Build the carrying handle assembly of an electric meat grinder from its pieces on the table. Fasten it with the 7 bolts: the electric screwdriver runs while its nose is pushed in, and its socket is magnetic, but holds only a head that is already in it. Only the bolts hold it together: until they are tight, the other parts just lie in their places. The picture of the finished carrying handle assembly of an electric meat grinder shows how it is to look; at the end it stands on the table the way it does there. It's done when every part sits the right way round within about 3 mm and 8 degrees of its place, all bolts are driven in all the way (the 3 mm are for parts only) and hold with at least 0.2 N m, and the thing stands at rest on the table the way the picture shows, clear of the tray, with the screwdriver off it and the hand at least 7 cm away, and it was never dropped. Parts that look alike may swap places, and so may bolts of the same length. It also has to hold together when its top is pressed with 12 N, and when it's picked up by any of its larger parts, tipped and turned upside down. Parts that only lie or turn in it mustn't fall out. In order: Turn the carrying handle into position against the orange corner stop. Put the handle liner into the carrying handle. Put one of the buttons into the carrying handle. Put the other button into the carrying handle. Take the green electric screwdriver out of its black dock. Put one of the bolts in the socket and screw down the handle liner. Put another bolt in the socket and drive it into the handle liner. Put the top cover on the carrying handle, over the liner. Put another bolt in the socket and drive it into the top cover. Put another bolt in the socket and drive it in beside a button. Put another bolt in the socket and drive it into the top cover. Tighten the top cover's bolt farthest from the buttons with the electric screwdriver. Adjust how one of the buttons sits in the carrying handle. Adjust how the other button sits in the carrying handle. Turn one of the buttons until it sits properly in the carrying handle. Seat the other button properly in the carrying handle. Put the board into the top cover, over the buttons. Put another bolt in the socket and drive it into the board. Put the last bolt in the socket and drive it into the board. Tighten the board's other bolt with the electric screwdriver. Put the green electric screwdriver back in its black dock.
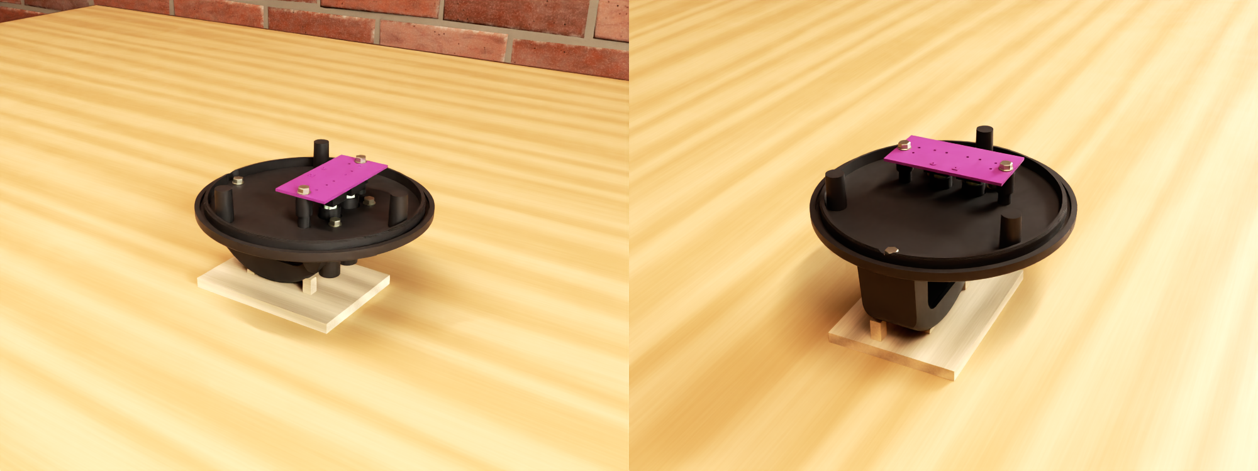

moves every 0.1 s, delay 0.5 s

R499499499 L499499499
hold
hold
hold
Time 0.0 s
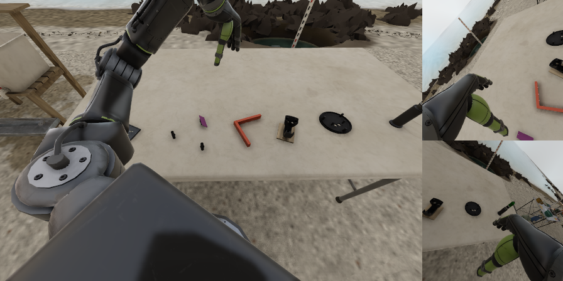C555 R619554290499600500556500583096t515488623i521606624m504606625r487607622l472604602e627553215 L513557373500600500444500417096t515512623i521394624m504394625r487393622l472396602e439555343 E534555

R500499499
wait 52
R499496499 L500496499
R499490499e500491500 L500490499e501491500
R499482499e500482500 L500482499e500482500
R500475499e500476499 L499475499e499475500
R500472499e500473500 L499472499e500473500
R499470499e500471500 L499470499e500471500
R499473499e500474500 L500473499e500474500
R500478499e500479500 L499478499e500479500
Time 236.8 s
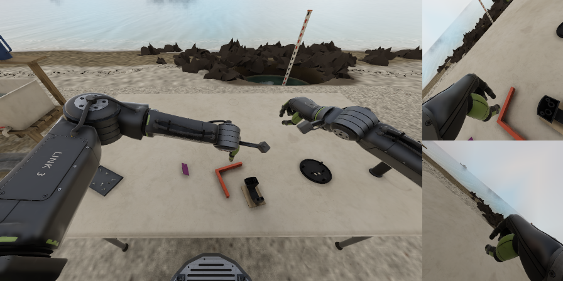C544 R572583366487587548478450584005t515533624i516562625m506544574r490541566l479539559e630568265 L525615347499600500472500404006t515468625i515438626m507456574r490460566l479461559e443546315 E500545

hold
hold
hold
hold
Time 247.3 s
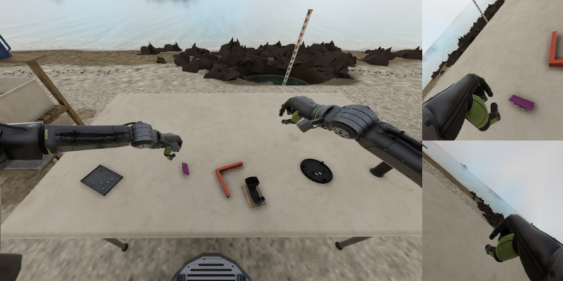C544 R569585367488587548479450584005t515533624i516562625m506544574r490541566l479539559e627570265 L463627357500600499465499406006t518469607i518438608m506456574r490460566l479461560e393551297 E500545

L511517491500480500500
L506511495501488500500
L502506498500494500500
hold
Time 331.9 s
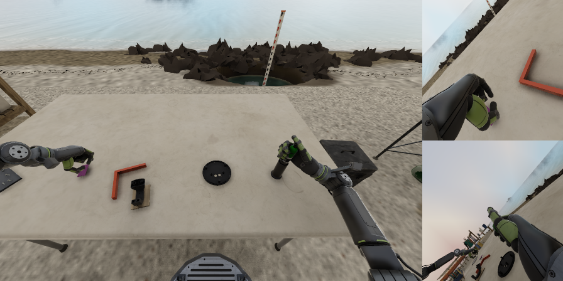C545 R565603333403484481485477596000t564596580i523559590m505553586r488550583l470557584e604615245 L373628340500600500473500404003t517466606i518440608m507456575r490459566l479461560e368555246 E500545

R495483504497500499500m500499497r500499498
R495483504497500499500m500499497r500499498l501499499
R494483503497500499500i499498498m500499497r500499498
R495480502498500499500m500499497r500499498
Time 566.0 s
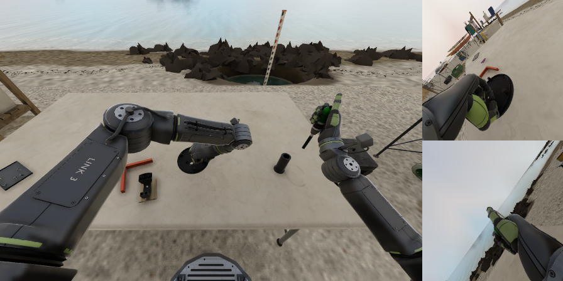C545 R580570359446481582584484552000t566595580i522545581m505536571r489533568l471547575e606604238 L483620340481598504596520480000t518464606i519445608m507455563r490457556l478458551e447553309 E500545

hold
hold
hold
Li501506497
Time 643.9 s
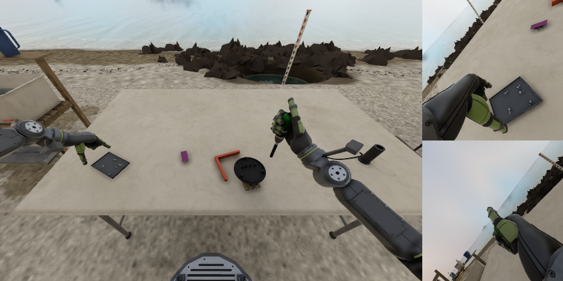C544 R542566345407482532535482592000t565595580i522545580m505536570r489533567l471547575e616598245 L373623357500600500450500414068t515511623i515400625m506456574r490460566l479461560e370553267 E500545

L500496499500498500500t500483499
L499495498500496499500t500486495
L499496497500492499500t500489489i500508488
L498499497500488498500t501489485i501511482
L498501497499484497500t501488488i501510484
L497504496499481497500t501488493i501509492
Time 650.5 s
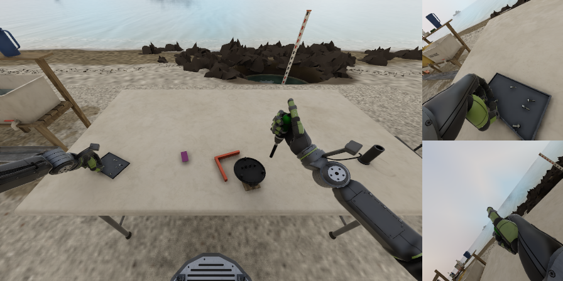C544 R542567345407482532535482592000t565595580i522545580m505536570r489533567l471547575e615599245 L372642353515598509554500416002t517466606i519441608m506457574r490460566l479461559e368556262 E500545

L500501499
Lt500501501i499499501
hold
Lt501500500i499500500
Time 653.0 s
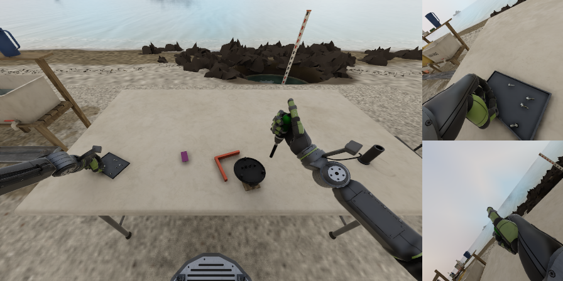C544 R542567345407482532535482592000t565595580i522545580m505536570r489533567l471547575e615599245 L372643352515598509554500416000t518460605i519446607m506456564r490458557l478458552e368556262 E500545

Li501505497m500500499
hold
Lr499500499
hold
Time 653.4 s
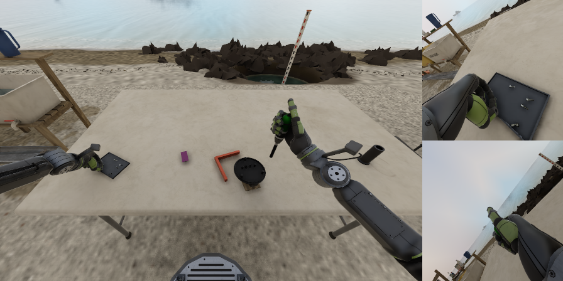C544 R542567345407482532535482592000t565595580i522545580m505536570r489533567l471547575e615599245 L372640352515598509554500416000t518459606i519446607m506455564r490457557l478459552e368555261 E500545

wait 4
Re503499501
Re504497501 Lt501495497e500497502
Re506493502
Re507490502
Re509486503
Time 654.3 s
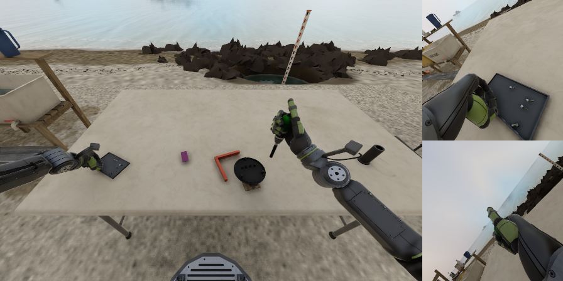C544 R542567345407482532535482592000t565595580i522545580m505536570r489533567l471547575e615599245 L372640352515598509554500416000t518459606i519446607m506455563r489457556l478458551e368555261 E500545

Re512480505
Re515475507
Re515472508
R500499499e511475508
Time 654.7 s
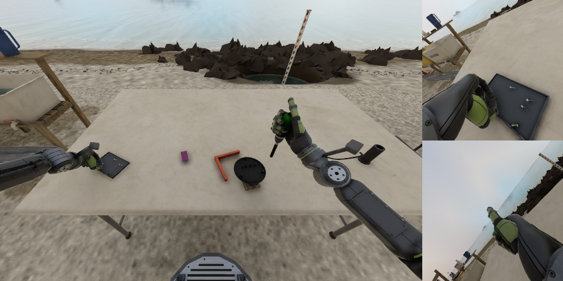C544 R542566345407482532535482592000t565595580i522545580m505536570r489533567l471547575e617596246 L372639352515598509554500416000t518459606i519447607m506455563r489457556l478458551e368554261 E500545

R496500502500499501500e503491508 L503495499501500499500
R490502505499498504500 L508493499502500498500
R479505510498497507500 L519491499504499496500
R469507515497495510500 L530491498506498494500
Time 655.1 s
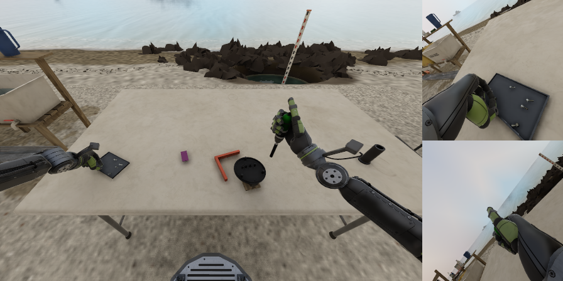C544 R542566345407482532535482592000t565595580i522545580m505536570r489533567l471547575e622587248 L372639352515598509554500416000t518459606i519447607m506455563r489457556l478458551e368554261 E500545

R463508519496494512500 L539493499507498492500
R460508520495493514500e460534529 L544495499508498491500
R460509521494493514500 L547496499509498491500
R460510522494493513500 L548496499509498491500
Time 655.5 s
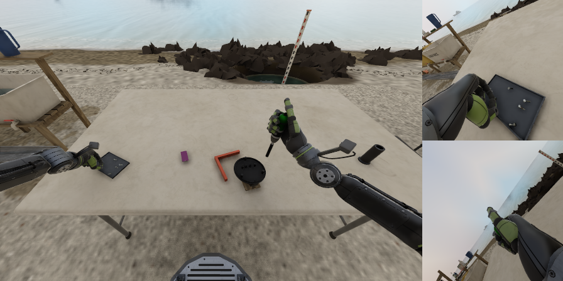C544 R537568348408476530534486593000t565595580i522545580m505536570r489533567l471547575e619590253 L376637352518598512554501416000t518459606i519447607m506455563r489457556l478458551e367554260 E500545

R460510522494494513500 L548496499510499490500
R460511522493494513500 L547496499510498490500
R459511521493493513500 L548496500509498491500e506510514
R460511521493493513500 L548496500509498491500
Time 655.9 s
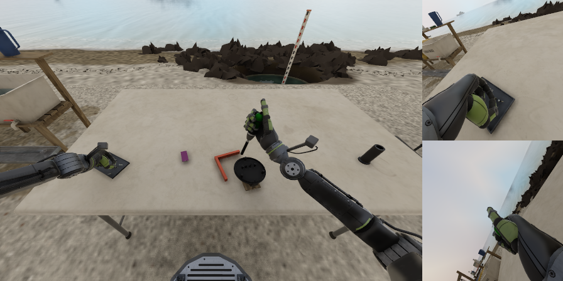C544 R519571356411460523526499597000t565595580i522545580m505536570r489533567l471547575e603605266 L394635353529593524557504418000t518459606i519447607m506455563r489457556l478458551e367556259 E500545

R460510521492494513500 L548496499510498491500
R461510520492494511500 L547497498510498491500e511518518
R466509514493495509500 L547496498510498492500
R474510508495496507500 L547496499510498492500
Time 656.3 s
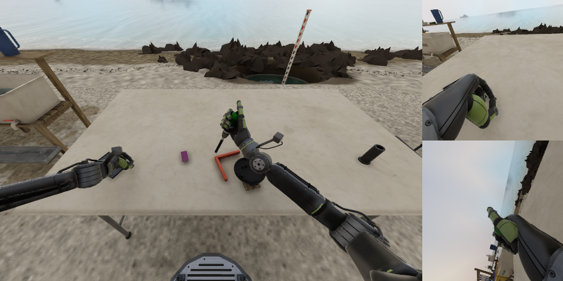C544 R502575366419444518515511598000t565595580i522545580m505536570r489533567l471547575e587607279 L415633353540584538560507420000t518459606i519447607m506455563r489457556l478458551e369560263 E500545

R482512501 L547496499510498492500e518532516
R488511496498500501500 L546496499510498492500e520539510
R490512492 L543499499509499492500e522542505
R492510492 L537501500508499494500e522539502
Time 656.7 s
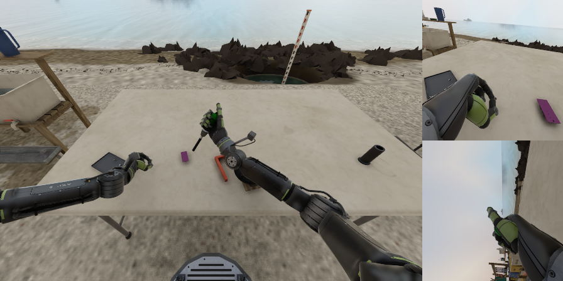C544 R485580374428433518503523597000t565595580i522545580m505536570r489533567l471547575e572606290 L436632353548572550564511424000t518459606i519447607m506455563r489457556l478458551e374568270 E500545

R493508495 L525503500506499496500
R496504497 L513504499504499498500e511518497
L505503499
R500499498 L502500498
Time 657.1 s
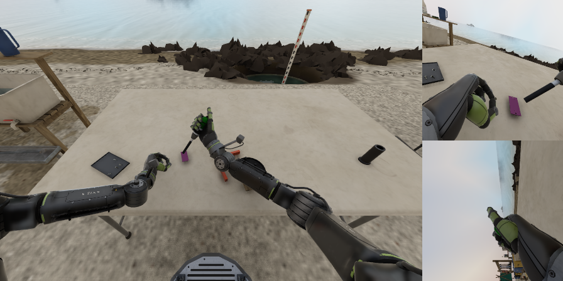C544 R479585373430431519500526597000t565595580i522545580m505536570r489533567l471547575e566607290 L455630354555558561567513427000t518459606i519447607m506455563r489457556l478458551e382583275 E500545

hold
hold
hold
hold
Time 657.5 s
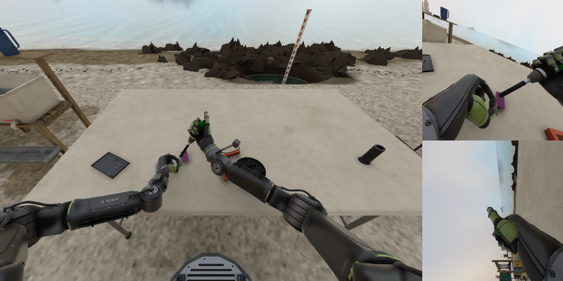C544 R476588372430431519500526597000t565595580i522545580m505536570r489533567l471547575e564608290 L462632354556552565568515429000t518459606i519447607m506455563r489457556l478458551e387592274 E500545

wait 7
R501499497501500501500
R502501494502500502500
R502502493502500502500
R500501496
R499500499
R499500499
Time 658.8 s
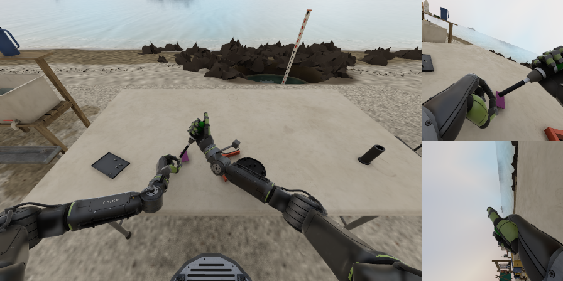C544 R476588372430431519500526597000t565595580i522545580m505536570r489533567l471547575e564608290 L462632354556552565568515429000t518459606i519447607m506455563r489457556l478458551e387592274 E500545

R500500498
R500500498
R501500497 Lt500496498
R502500495
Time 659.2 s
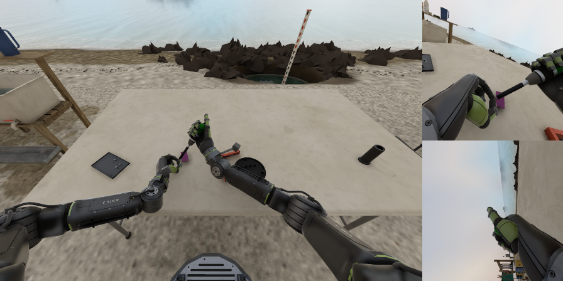C544 R476589370432429517500524597000t565595580i522545580m505536570r489533567l471547575e563609289 L462632354556552565568515429000t518459606i519447607m506455563r489457556l478458551e387592274 E500545

hold
R499498500
hold
R500499497
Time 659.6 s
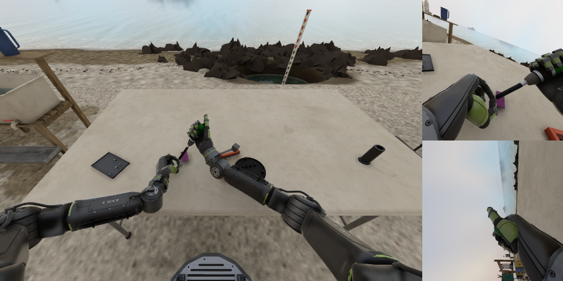C544 R476590370432429517500524597000t565595580i522545580m505536570r489533567l471547575e563609289 L462632354556552565568515429000t518459606i519447607m506455563r489457556l478458551e387592274 E500545

hold
R499498499
R499498500 Lt501496498
R501499497
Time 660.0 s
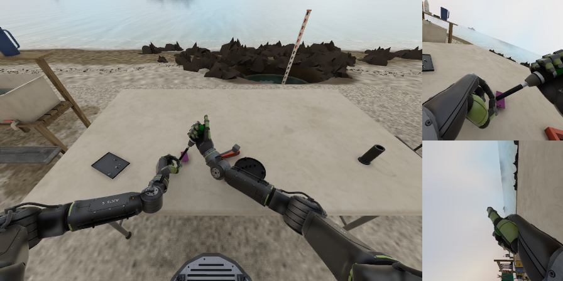C544 R476590370431429517500524597000t565595580i522545580m505536570r489533567l471547575e563609289 L462632354556552565568515429000t517459606i519447607m506455563r489457556l478458551e387592274 E500545

Li501505496
R500498498
hold
R500498498
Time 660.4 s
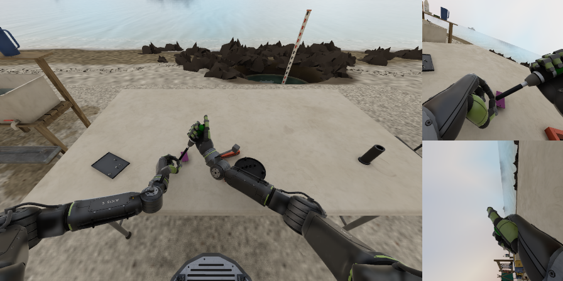C544 R476590369431429517500524597000t565595580i522545580m505536570r489533567l471547575e563609289 L462632354556552565568515429000t517459606i519447607m506455563r489457556l478458551e387592274 E500545

hold
R499498499
hold
R500499497
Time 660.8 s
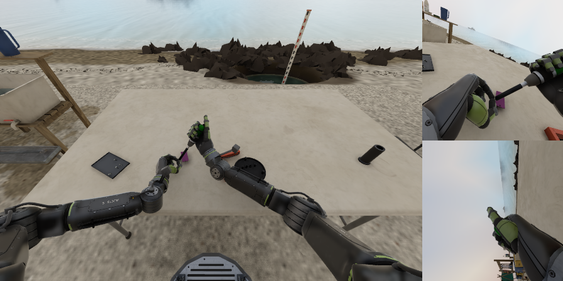C544 R476590369431429517500523597000t565595580i522545580m505536570r489533567l471547575e563609289 L462632354556552565568515429000t517459605i519446607m506455563r489457556l478458551e387592274 E500545

R501499496
R500499497
R498500498
R497501498
R497501497
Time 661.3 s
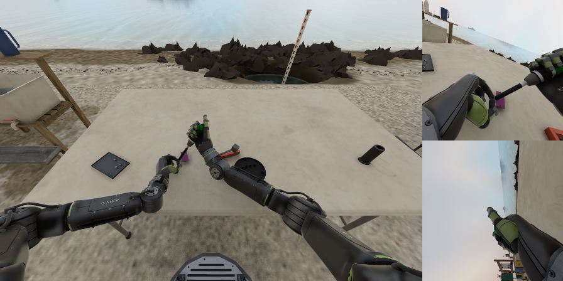C544 R476590369431429517500523597000t565595580i522545580m505536570r489533567l471547575e563609288 L462632354556552565568515429000t517459605i519446607m506455563r489457556l478458551e387592274 E500545

R497501496
R497502496
R497502496
R497502496
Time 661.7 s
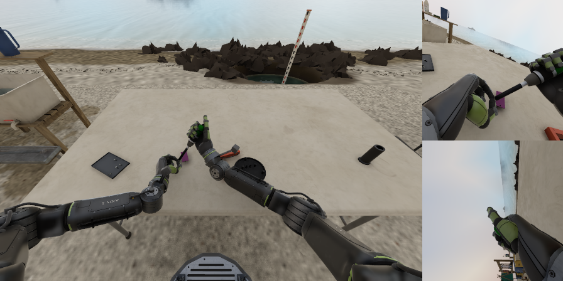C544 R475590368431429517500523597000t565595580i522545580m505536570r489533567l471547575e563610288 L462632354556552565568515429000t517459605i519446607m506455563r489457556l478458551e387592274 E500545

R497502497 Lt502496499
R497503497
hold
hold
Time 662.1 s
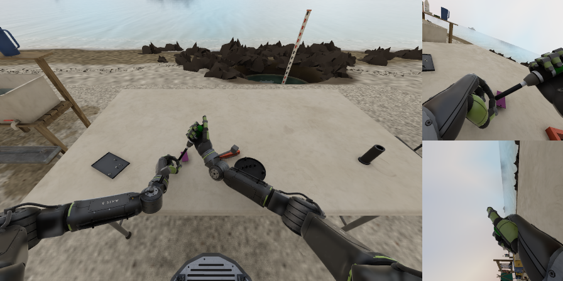C544 R475590368431430517500523597000t565595580i522545580m505536570r489533567l471547575e562610288 L462633354556552565569515429000t517459605i519446607m506455563r489457556l478458551e387592274 E500545

R499502497
R500501498
R501500499
R503499500
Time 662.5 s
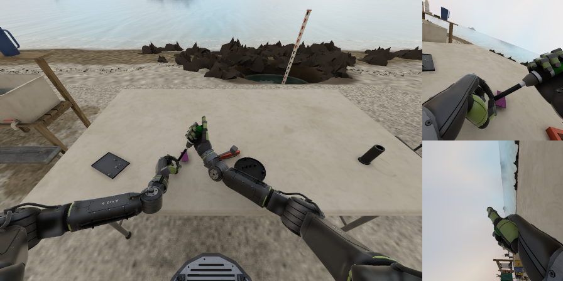C544 R474591368431430517500523597000t565595580i522545580m505536570r489533567l471547575e562610288 L462633354556552565569515429000t516459605i519446607m506455563r489457556l478458551e387592274 E500545

R503499500
R503498501 Lt504496499
R503498500
R502498500
R502497500
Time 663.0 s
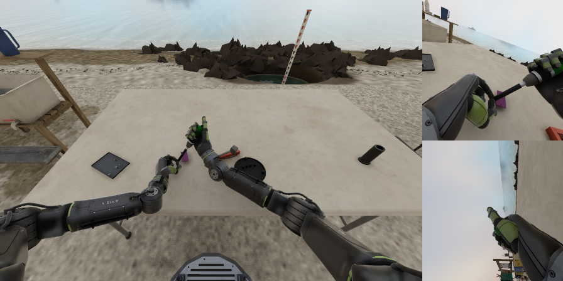C544 R475591368431430517500523597000t565595580i522545580m505536570r489533567l471547575e563610288 L462633354556552565568515429000t516459605i519446607m506455563r489457556l478458551e387592274 E500545

hold
hold
hold
hold
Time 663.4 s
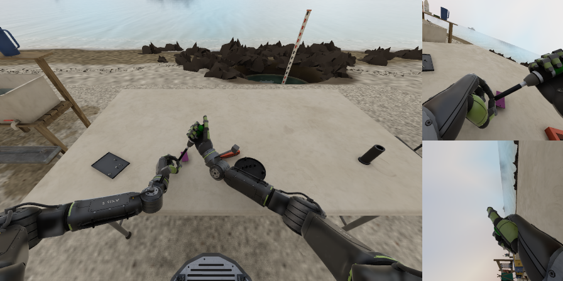C544 R476590369431429517500524597000t565595580i522545580m505536570r489533567l471547575e563610288 L462632354556552565568515429000t516459605i519446607m506455563r489457556l478458551e387592274 E500545

hold
Lt503497499
R501498499
R502497499
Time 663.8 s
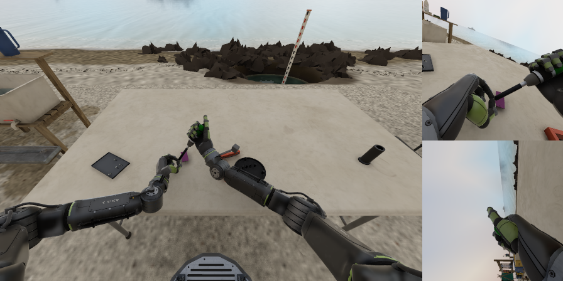C544 R476590369432429517500524597000t565595580i522545580m505536570r489533567l471547575e563610288 L462632354556552565568515429000t517459605i519446607m506455563r489457556l478458551e387592274 E500545

hold
hold
hold
hold
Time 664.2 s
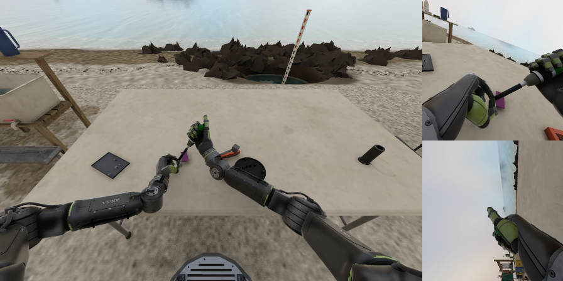C544 R476590369432429517500524597000t565595580i522545580m505536570r489533567l471547575e563610288 L462632354556552565568515429000t517459605i519446607m506455563r489457556l478458551e387592274 E500545

hold
hold
R501497500
hold
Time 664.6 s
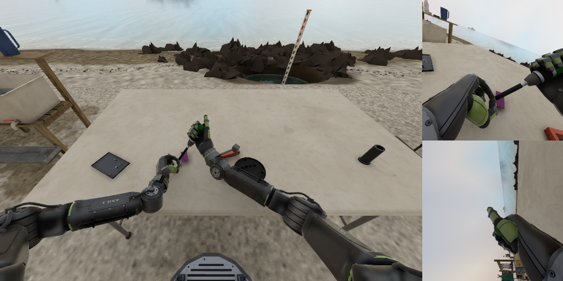C544 R476590369432429517500524597000t565595580i522545580m505536570r489533567l471547575e563610288 L462632354556552565568515429000t518459605i519446607m506455563r489457556l478458551e387592274 E500545

hold
hold
hold
hold
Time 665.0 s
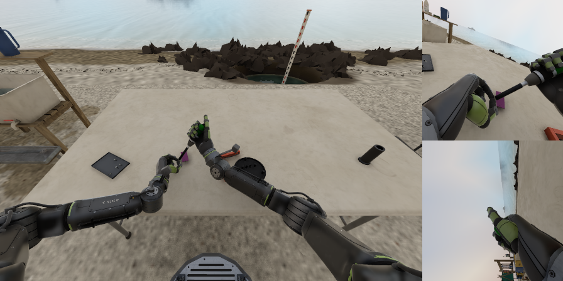C544 R476589369432429517500524597000t565595580i522545580m505536570r489533567l471547575e563609288 L462632354556552565568515429000t518459606i519446607m506455563r489457556l478458551e387592274 E500545

R501498499
R502497500
R504495500
R505493501
R506493502
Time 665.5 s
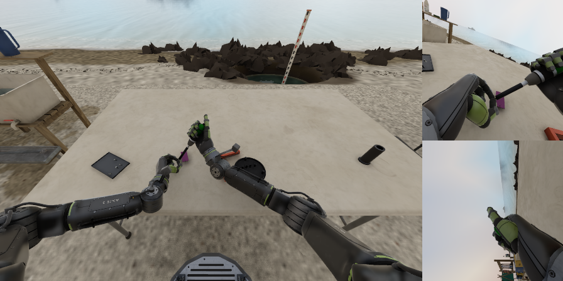C544 R476589369432429517500524597000t565595580i522545580m505536570r489533567l471547575e563609288 L462632354556552565568515429000t519459606i519446607m506455563r489457556l478458551e387592274 E500545

R505494502
R503496501
L501500499
hold
Lt500496498i501506496
